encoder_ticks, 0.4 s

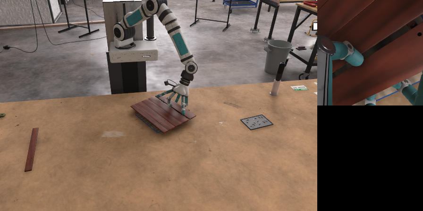R joints -41 48 97 -41 49 -49, 541 254 25, 25 -43 -87, -44 75 -50, 42, tips 0 -29 132, 113 -37 129, 17 23 132, -17 23 133, -112 -37 130. Torso joints 635. Base. Camera 1743 0 864, -82 11 -56, 14 99 0
1583,2589,3155,1582,2606,1494,42,0,-29,132,113,-37,129,17,23,132,-17,23,133,-112,-37,130,635,0,0,2048

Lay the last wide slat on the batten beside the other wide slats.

1591,2567,3164,1585,2612,1479,42,0,-29,133,113,-37,129,17,23,133,-17,23,133,-113,-37,129,635,0,0,2048
